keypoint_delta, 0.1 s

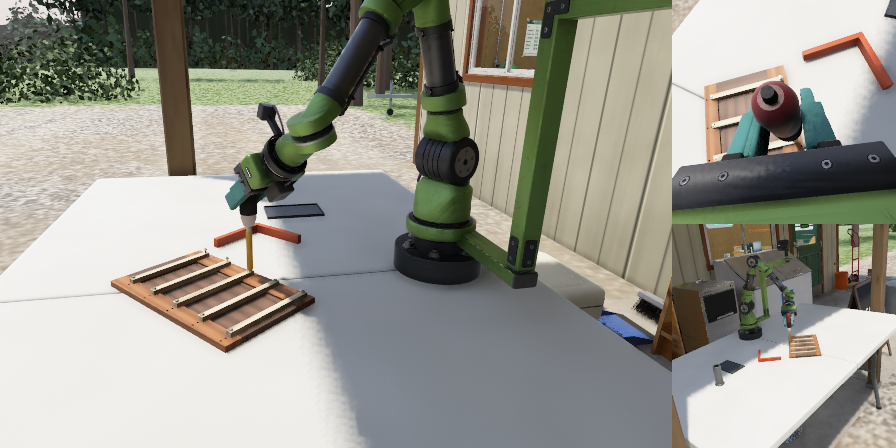R -155 227 785, -57 62 55, 69 0 72, 34. Camera 382, 1 33 94, 100 -2 0

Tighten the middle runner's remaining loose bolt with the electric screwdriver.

R501503501506500507493500494
